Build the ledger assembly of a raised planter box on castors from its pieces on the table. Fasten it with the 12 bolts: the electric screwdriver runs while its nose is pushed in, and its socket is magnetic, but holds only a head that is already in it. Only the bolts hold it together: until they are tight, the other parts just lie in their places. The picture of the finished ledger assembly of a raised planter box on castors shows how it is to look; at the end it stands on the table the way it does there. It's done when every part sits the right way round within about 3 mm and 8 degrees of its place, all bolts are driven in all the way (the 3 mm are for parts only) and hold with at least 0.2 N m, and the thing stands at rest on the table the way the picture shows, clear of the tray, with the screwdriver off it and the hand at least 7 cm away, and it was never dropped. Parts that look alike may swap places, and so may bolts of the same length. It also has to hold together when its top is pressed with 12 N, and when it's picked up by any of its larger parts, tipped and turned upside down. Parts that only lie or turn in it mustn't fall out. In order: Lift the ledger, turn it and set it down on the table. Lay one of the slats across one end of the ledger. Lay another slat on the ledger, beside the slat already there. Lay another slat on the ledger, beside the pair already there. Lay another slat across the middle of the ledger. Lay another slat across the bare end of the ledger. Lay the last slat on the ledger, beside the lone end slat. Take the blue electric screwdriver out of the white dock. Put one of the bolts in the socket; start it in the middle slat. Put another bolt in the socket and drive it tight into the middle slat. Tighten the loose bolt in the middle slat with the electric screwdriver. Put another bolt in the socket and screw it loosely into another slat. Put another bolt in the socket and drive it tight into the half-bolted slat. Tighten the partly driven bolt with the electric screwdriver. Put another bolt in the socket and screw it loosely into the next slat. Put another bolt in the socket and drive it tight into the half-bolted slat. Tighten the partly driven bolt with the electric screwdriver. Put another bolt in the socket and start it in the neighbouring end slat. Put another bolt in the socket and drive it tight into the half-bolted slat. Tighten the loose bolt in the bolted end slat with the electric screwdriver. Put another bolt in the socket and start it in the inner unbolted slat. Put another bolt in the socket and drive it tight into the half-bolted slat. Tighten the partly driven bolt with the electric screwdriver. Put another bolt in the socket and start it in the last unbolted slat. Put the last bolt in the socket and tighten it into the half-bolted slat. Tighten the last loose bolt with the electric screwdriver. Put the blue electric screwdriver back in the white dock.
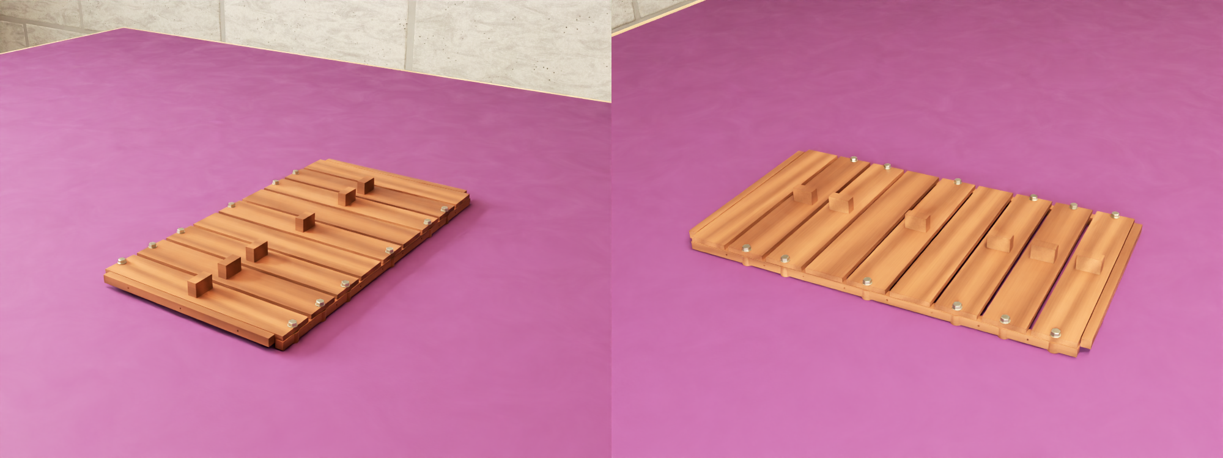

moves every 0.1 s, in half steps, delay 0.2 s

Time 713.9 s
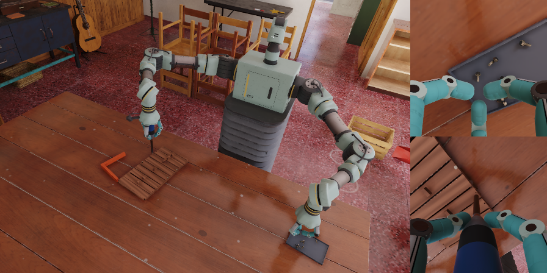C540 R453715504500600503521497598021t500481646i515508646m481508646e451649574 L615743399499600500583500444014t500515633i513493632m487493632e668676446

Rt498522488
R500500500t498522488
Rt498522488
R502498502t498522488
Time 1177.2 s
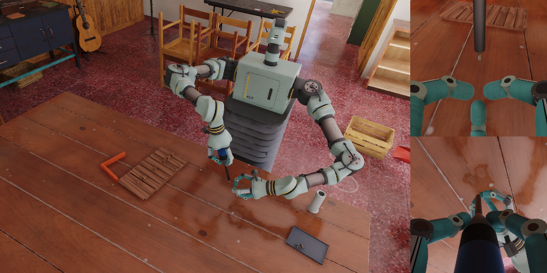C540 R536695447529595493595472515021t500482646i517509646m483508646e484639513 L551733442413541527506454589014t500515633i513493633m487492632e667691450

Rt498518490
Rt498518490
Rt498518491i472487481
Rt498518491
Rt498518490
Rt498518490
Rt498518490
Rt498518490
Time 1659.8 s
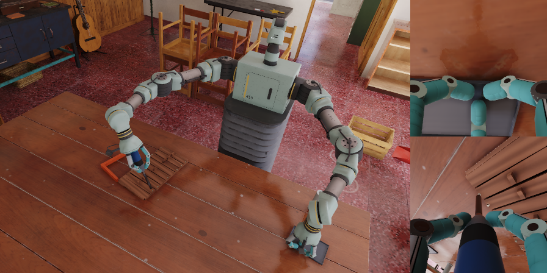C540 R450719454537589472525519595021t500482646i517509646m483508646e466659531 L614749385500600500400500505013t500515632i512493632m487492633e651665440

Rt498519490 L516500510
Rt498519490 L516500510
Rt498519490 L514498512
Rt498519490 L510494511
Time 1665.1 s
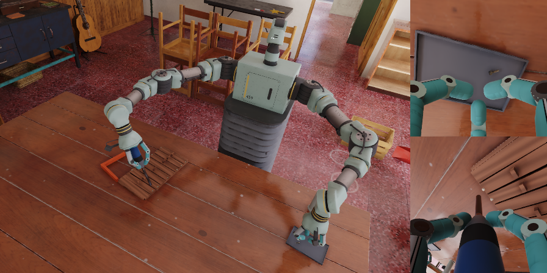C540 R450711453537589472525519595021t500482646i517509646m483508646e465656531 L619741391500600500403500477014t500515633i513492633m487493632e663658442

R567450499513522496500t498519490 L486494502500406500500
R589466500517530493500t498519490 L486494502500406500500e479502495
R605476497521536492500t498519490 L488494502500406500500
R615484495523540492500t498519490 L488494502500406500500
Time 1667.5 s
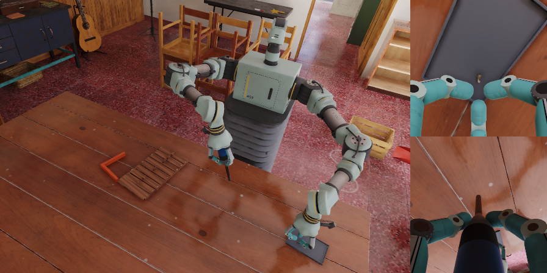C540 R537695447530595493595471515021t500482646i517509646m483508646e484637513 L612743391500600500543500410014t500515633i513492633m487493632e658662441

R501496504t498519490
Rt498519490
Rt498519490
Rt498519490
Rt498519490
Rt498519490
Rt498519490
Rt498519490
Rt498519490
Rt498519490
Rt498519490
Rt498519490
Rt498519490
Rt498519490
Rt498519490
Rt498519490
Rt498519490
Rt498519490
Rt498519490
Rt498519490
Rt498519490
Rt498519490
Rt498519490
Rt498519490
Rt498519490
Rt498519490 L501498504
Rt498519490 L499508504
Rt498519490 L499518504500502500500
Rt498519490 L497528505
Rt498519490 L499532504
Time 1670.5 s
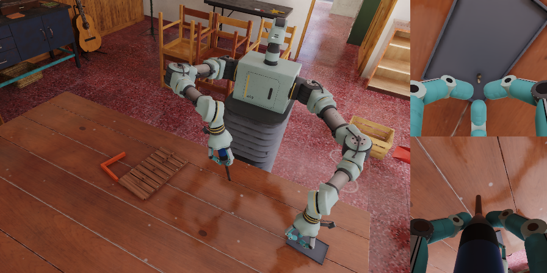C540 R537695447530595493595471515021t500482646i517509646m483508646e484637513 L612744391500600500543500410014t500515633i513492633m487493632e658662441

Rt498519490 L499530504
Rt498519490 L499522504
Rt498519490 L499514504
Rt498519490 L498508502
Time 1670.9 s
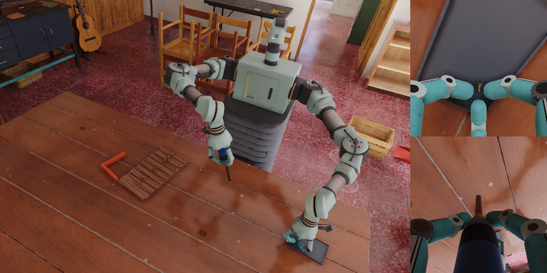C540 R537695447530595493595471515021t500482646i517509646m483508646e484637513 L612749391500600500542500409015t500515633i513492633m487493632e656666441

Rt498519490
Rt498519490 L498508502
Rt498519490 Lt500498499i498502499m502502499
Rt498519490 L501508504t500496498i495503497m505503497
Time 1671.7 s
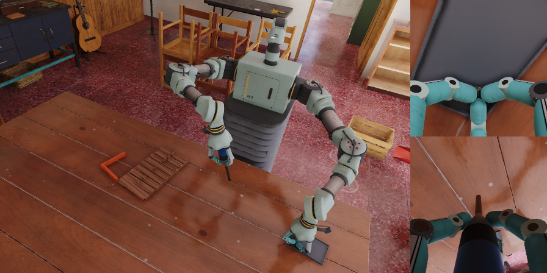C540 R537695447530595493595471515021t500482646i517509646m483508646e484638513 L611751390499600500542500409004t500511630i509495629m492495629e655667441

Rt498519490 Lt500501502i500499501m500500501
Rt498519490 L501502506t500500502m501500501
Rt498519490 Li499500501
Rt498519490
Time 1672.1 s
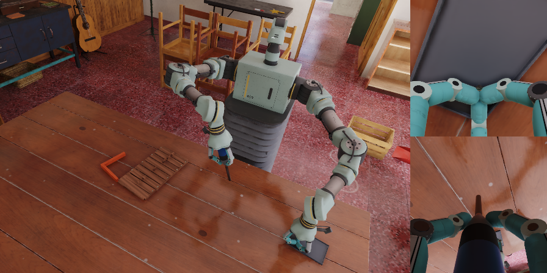C540 R537695447530595493595471515021t500482646i517509646m483508646e484637513 L611751390499600499542500409002t500510629i508496629m493496629e656667441

Rt498519490 Lt500500501
Rt498519490 Lt500499501i498500500m502501500
Rt498519490
Rt498519490
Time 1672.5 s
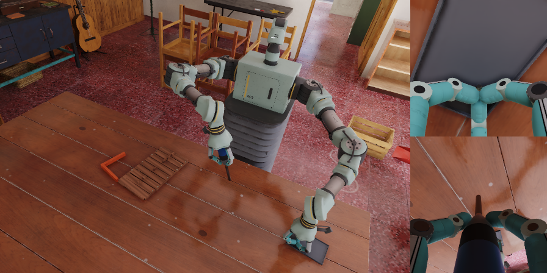C540 R537695447530595493595471515021t500482646i517509646m483508646e484637513 L611751390499600499542500409001t500509630i507496630m493496630e656667441

Rt498519490 Lt500499500i498501499
Rt498519490
Rt498519490
Rt498519490
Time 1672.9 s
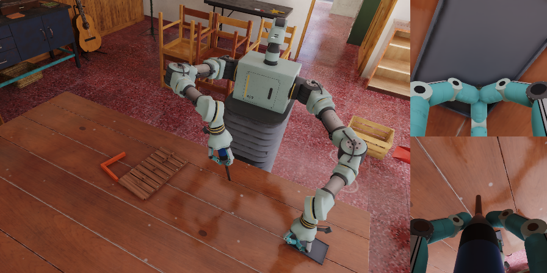C540 R537695447530595493595471515021t500482646i517509646m483508646e484637513 L611751390499600499542500409001t500509630i508496630m493496630e656667441

Rt498519490
Rt498519490
Rt498519490
Rt498519490
Rt498519490
Rt498519490 Li497500499
Rt498519490
Rt498519489
Rt498519489i472487481
Rt498519490
Rt498519490
Rt498519490
Rt498519490
Rt498519489
Rt498519489
Rt498519490 L501500506
Rt498519490 L501492506
Rt498519490 L501480506
Rt498519489m528487481 L499466506500504500500
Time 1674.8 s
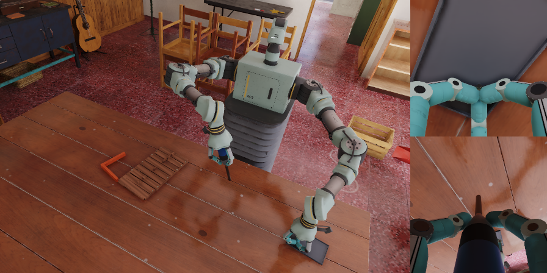C540 R537695447530595493595471515021t500482646i517509646m483508646e484637513 L611751390500600500542500409001t500509630i507496630m493496630e656667441

Rt498519489 L491450510501514504500t500498500i498501499
Rt498519490 L481446519502532510500m503501499
Rt498519490 L469452533503554518500t500498499
Rt498519490 L455464546502578526500i497501499
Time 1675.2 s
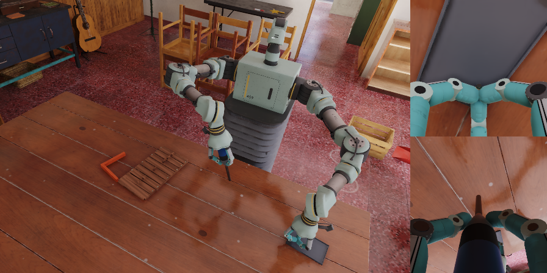C540 R537695447530595493595471515021t500482646i517509646m483508646e484637513 L611746391499600500538501408001t500508631i507496631m493496631e657664441

Rt498519490 L440478556498598535500t500498499
Rt498519490 L431486562493610542500m503502498
Rt498519490 L428490567485616547500
Rt498519489 L428492569480616550500t500497498
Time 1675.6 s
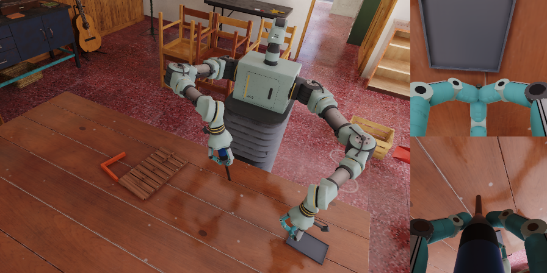C540 R537695447530595493595471515021t500482646i517509646m483508646e484637513 L602740399484599504492503400000t500508631i507496631m493496631e662662442

R501498504t498519489 L426492569472616553500
R501500504t498519490 L426494569464612555500
R503504504t498519490 L426494567457608558500
R503506504t498519490 L428494569451604559500
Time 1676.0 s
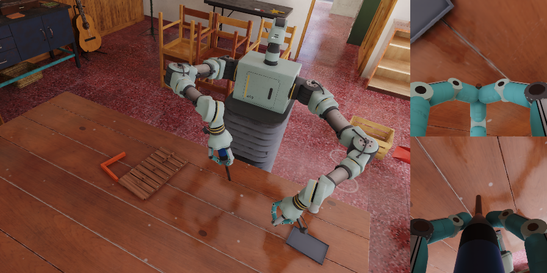C540 R537695447530595493595471515021t500482646i517509646m483508646e484637513 L589739410461591512432480429000t500508631i507496631m493496631e667667444

R503508504t498519489 L428496569445600560500
R502506502t498519489 L428496569439596563500
Rt498519490 L426496569433592564500i497501499
R500500502t498519490 L426494569430586566500
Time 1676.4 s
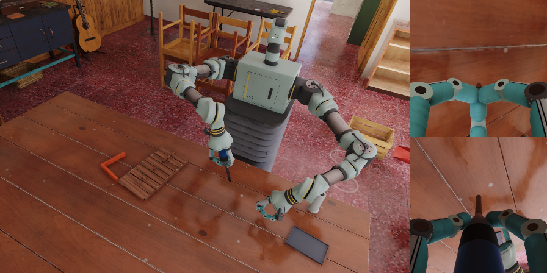C540 R537697447530595493595471515021t500482646i517509646m483508646e484638513 L576738421441578518420441490000t500508631i507496631m493496631e670674446

Rt498519490 L426494569424580567500
Rt498519489 L428494567422572568500e483572521
Rt498519489 L428492565422564566500
Rt498519490 L432488558429552558500
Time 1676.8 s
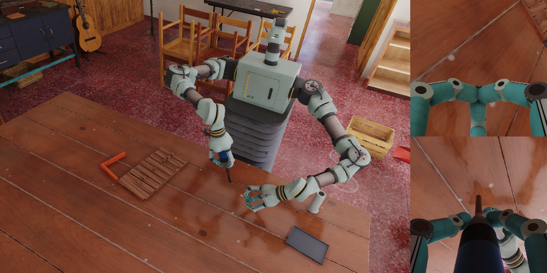C540 R538698447530595493595471515021t500482646i517509646m483508646e484639512 L563737433424560524458426553000t500508631i507496632m493496631e670685449

Rt498519490 L439488549441538546500
Rt498519490 L453486536459524533500
Rt498519489 L467486522477512518500
Rt498519489 L480488513
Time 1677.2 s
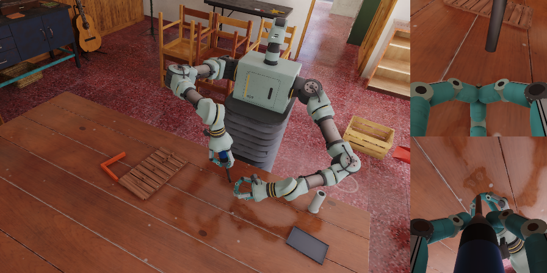C540 R537698447530595493595471515021t500482646i517509646m483508646e484639512 L551736442414543527500448585000t500508631i507496632m493496631e666696453

Rt498519490 L491492506496502503500
Rt498519490
Rt498519490 L500496502i497500500
Rt498519489
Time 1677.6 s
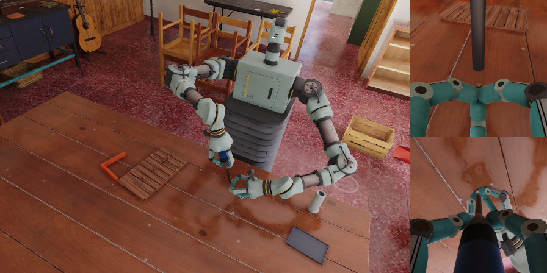C540 R537698447530595493595471515021t500482646i517509646m483508646e484639512 L547734444413540527507454589000t500508631i507496632m493496631e664699453

Rt498519489
Rt498519490 Li497502497
Rt498519490 Lm504503498
Rt498519489
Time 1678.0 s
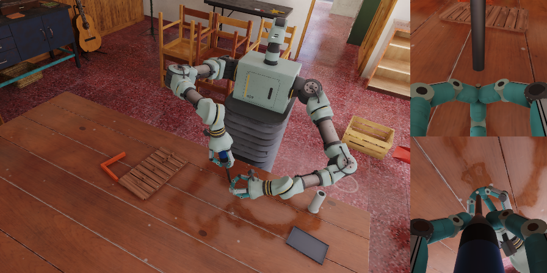C540 R537698447530595493595471515021t500482646i517509646m483508646e484639512 L547734444413540527507454589000t500508631i506496632m493496631e664699453

Rt498519489
Rt498519490
Rt498519490
Rt498519489
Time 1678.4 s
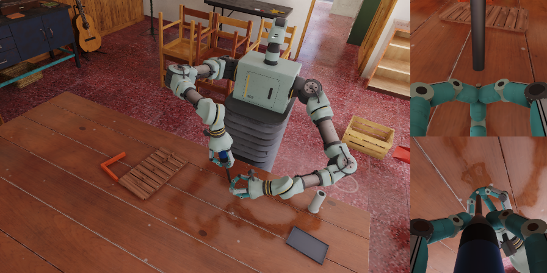C540 R537698447530595493595471515021t500482646i517509646m483508646e484639512 L547734444413540527507454589000t500508631i507496632m494496631e664699453

Rt498519489
Rt498519489
Rt498519490
Rt498519490
Rt498519489
Rt498519489
Rt498519490
Rt498519490
Rt498519489
Rt498519489
Rt498519490
Rt498519490
Rt498519489
Rt498519489
Rt498519490
Rt498519490
Rt498519489
Rt498519489
Rt498519489
Rt498519490
Rt498519490
Rt498519489
Rt498519489
Rt498519490
Rt498519490
Rt498519489
Rt498519489
Rt498519490
R501504504t498519490
R501512504t498519489
R501520504t498519489
R500520502t498519489
R502518502t498519490
R504514501t498519490
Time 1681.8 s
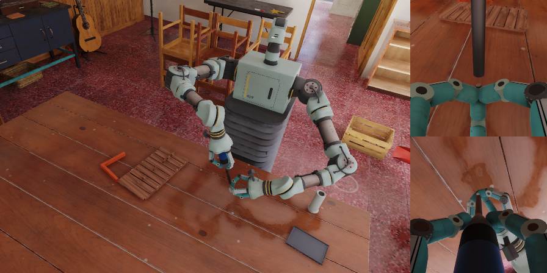C540 R538701447530595493595471515021t500482646i517509646m483508646e484640512 L547734444413540527507454589000t500508631i507496632m494496631e664699453

R504510501t498519489
R505506503498496502500t498519489
R503502504490466504500t498519490
R501498504479430508500t498519489 Lt500498499
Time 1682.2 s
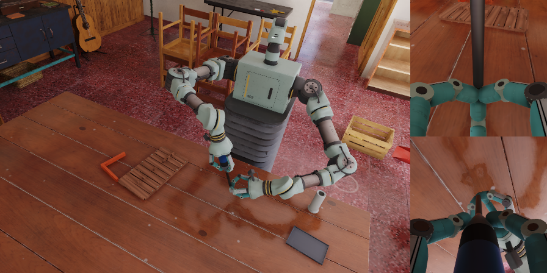C540 R538704446530595493595471515021t500482646i517509646m483508646e484642511 L547734444413540527507454589000t500508631i507496632m494496631e664699453

R498496502469402509500t498519489
R500496502467400509500t498519490
R501496504485456505500t498519489
R501496504508526499500t498519490
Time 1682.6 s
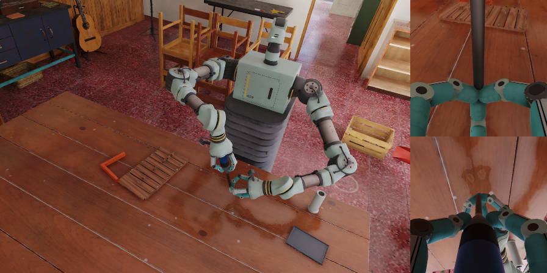C540 R539704446529595492582479554021t500482646i517509646m483508646e485642511 L547734444413540527507454589000t500508632i507496632m494496632e664699453

R501496504527584493500t498519490m528486481
R499496504535608490500t498519489
R499496504535612488500t498519489
R499496504535610488500t498519489m528487481
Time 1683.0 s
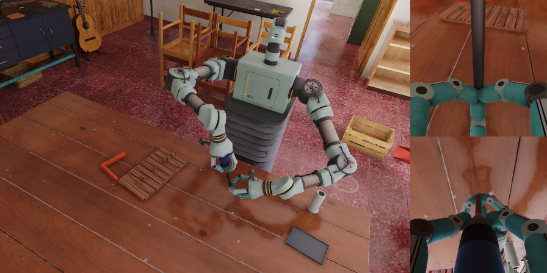C540 R539704446529595493588477542021t500482646i517509646m483508646e485642511 L547734444413540527507454589000t500508632i507496632m494496632e664699453

R499496504531600491500t498519489
R499496504527584492500t498519490
R499498504508526499500t498519490
R498498502488462504500t498519489i472486481
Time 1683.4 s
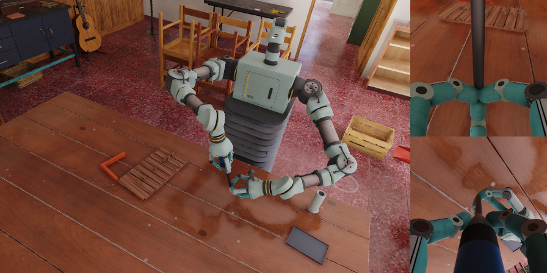C540 R538704447530595493592469476021t500482646i517509646m483508646e484643511 L547734444413540527507454589000t500508632i507496632m494496632e664699453

R500496502471410509500t498519489
R500496502467398509500t498519489
R501496504479432508500t498519490
R501496504492478503500t498519490
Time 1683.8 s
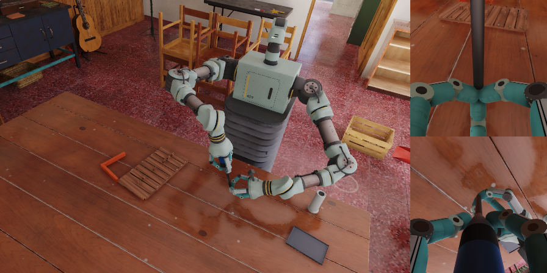C540 R538705446530595493595470497021t500482646i517509646m483508646e484644511 L547734444413540527507454589000t500508632i507496632m494496632e664699453

R501496504502506500500t498519490m528486481
Rt498519490
Rt498519490
Rt498519490
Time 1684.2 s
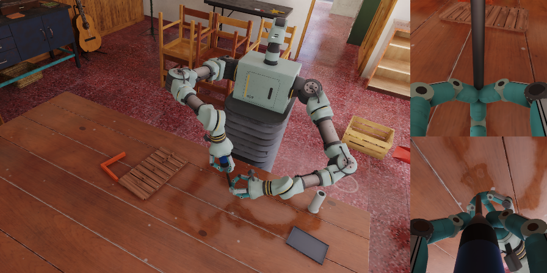C540 R539705446530595493595472516021t500482646i517509646m483508646e485643511 L547734444413540527507454589000t500508632i507496632m494496632e664699453

Rt498519490
Rt498519490
Rt498519490
Rt498519490
Rt498519490
Rt498519490
Rt498519490
Rt498519490
Rt498519490
Rt498519490
Rt498519490
Rt498519490
Rt498519490
Rt498519490
Rt498519490
Rt498519490
Rt498519490
Rt498519490
Rt498519490
Rt498519490
Rt498519490
Rt498519490
Rt498519490 Lt500498499i498502498m502501498
Rt498519490 Lt500500501i500501500m499500500
Rt498519490 Lt500504501i504498501m495498501
Rt498519489m529486480
Rt498519489
Rt498519489
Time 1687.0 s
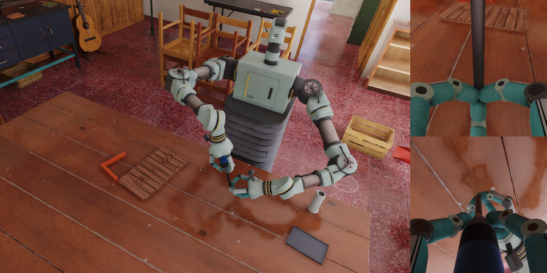C540 R539705446530595493595472515021t500482646i517509646m483508646e485643511 L547734444413540527507454589002t500509632i508495632m492495632e664699453

Rt498519489 Lt500503500i502499500m498499500
Rt498519489 Lt500503500m498499500
Rt498519490 Lt500503500
Rt498519490 Lt500501500
R498494502t498519490 Li501499500m499499500
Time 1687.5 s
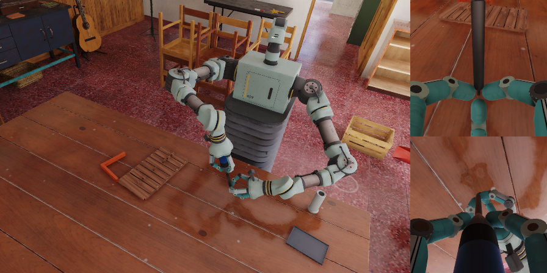C540 R539705446530595493595472515021t500482646i517508646m483508646e485643511 L547734444413540527507454589011t500514633i511493633m488493632e664699453

R498492502t498519490
R499490504t498519490
R497484505t498519490 L506494501
R493478507t498519490 L512492500
R493476505t498519490 L516490497
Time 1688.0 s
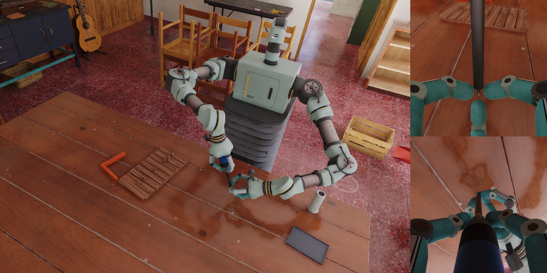C540 R538704446530595493595472515021t500482646i517508646m483508646e485643511 L547734444413540527507454589014t500515633i513492633m487492633e664699453

R493478505t498519490 L516490499
R497484505t498519490 L510490500
Rt498519490
R499494504t498519490 L500496502
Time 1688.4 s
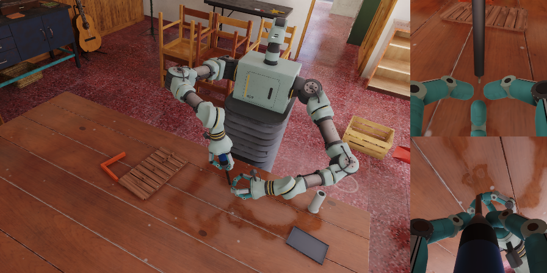C540 R538701447530595493595472515021t500482646i517508646m483508646e484641512 L550733443413540527507454589014t500515633i513492633m487492633e666698454

Rt498519490
Rt498519490
Rt498519490
Rt498519490
Rt498519490
Rt498519490
Rt498519490
Rt498519490
Rt498519490
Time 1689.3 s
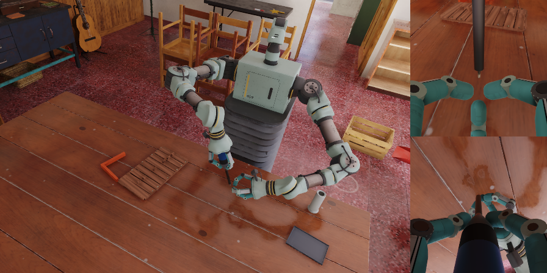C540 R537701447530595493595472515021t500482646i517508646m483508646e484641512 L550733443413540527507454589014t500515633i513492633m487492633e666698454

Rt498519490
Rt498519490
Rt498519490
Rt498519490
Rt498519490
Rt498519490
Rt498519490
Rt498519490
Rt498519490
Rt498519490
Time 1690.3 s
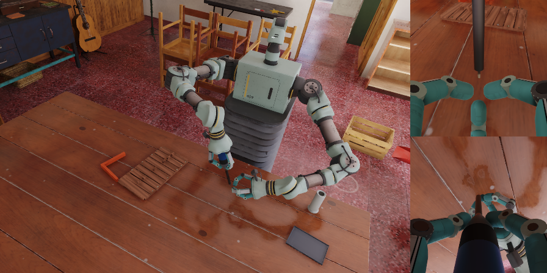C540 R537701447530595493595472515021t500482646i517508646m483508646e484641512 L550733443413540527507454589014t500515633i513492633m487492633e666698454

Rt498519490
Rt498519490
Rt498519490
Rt498519490
Rt498519490
Rt498519490
Rt498519490
Rt498519490
Rt498519490
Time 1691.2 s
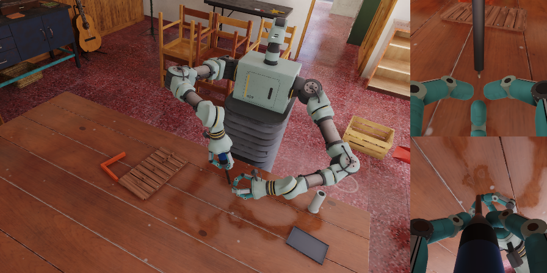C540 R537701447530595493595472515021t500482646i517508646m483508646e484641512 L550733443413540527507454589014t500515633i513492633m487492633e666698454

Rt498519490
Rt498519490
Rt498519490
Rt498519490
Rt498519490
Rt498519490
Rt498519490
Rt498519490
Rt498519490
Rt498519490i472487481
Rt498519490
Rt498519490m528486481
Rt498519490
Rt498519489m528486480
Rt498519489m529486480
Rt498519489
Rt498519490
Rt498519490m528486481
Rt498519490
Rt498519490
Rt498519489m529486480
Rt498519489
Rt498519490
Rt498519490m528487481
Rt498519490
Rt498519489
Rt498519489m529486480
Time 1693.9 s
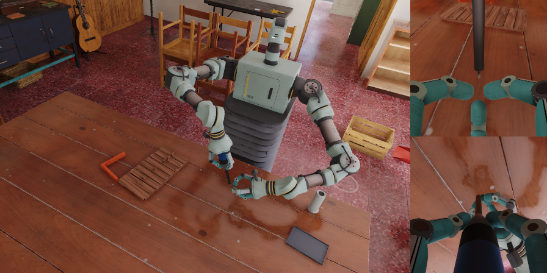C540 R537701447530595493595472515021t500482646i517509646m483508646e484641512 L550733443413540527507454589014t500515633i513492633m487492633e666698454

Rt498519490
Rt498519490
Rt498519490m528487481
Rt498519490
Rt498519490
Rt498519489m529486480
Rt498519489
Rt498519490
Rt498519490m528487481
Rt498519490
Rt498519490
Rt498519490m529486480
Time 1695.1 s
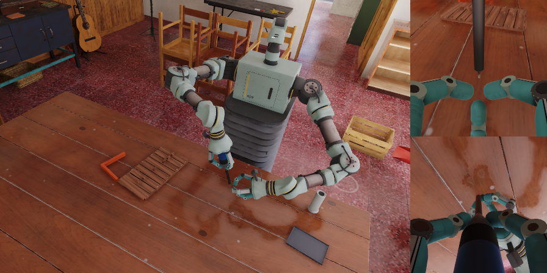C540 R537701447530595493595472515021t500482646i517509646m483508646e484641512 L550733443413540527507454589014t500515633i513492633m487492633e666698454

Rt498519490
Rt498519490
Rt498519490m528487481
Rt498519490
Rt498519489m529486480
Rt498519489
Rt498519490
Rt498519490m528487481
Rt498519490
Rt498519489m529486480
Rt498519490
Rt498519490
Rt498519490m528487481
R497496505t498519490 L500496502
R489496506498496502500t498519489m529486480 L506496497505496495500
R475498508498492502500t498519490 L515494491512492488500
R451498512497486507500t498519490 L529492481524484476500
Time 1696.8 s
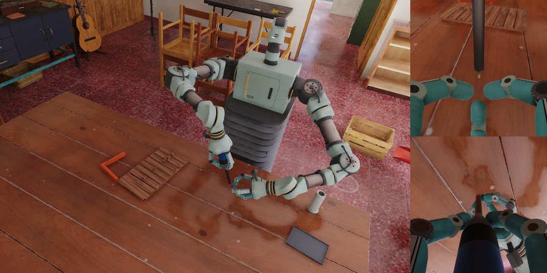C540 R537701447530595493595472515021t500482646i517509646m483508646e484641512 L550733443413540527507454589014t500515633i513492633m487492633e666698454

R430500516495480507500t498519490m528487481 L544490471537476466500
R406502521493472509500t498519490 L556486460548466458500
R393504526494466511500t498519489m529486480 L568486454555460450500
R383504529494464513500t498519490 L573486450554454448500
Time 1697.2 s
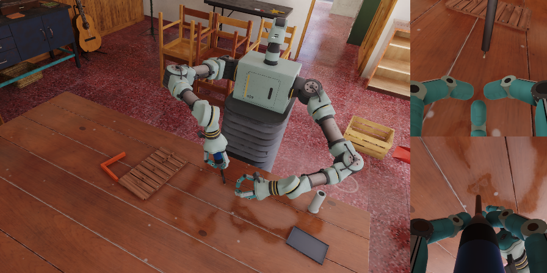C540 R531701448527596493594475522021t500482646i517509646m483508646e481640514 L555732440416547526494444582014t500515633i513492633m487492633e669693452

R383502527494462513500t498519490 L574486445554448447500
R381504530494462513500t498519490 L574486445552444447500
R383504527494462513500t498519490 L572486446550440447500
R383506529494462513500t498519490 L572488448546438448500
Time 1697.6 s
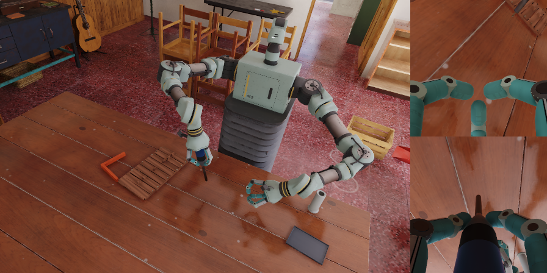C540 R511703452522597495589482542021t500482646i517509646m483508646e474639522 L567731431425562523457428555014t500515633i513492633m487492633e673682449

R383504527496462513500t498519490 L572488448542434448500
R383504527496462513500t498519490i472486481 L572488448541432451500
R383504527496462513500t498519490 L572488448537428451500e490450487
R383506527498462511500t498519490 L573488450533426454500
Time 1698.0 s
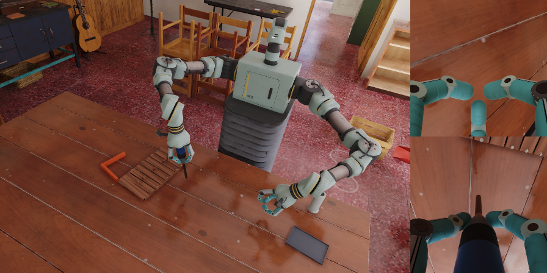C540 R491704456517599496578490561021t500482646i517509646m483508646e469639529 L580730421440578518423437512014t500515633i513492633m487492633e675672448

R383506527498462511500t498519490 L573488450529424453500
R381504528500462512500t498519490 L574486447525422455500
R383504527498462512500t498519490 L572488448521422456500
R383506529500462512500t498519490 L572490448518420459500
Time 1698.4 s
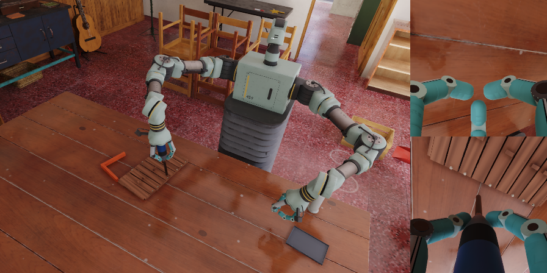C540 R470706460511599497563495578021t500482646i517509646m483508646e466639533 L593729411456589513414463465014t500515633i513492633m487492633e675664446

R383506529500462512500t498519490 L573490450514418459500
R385504529500462512500t498519490 L572488448508416460500
R393506526502462510500t498519490 L572488448504416461500
R409510523502468510500t498519490 L567488452500422465500
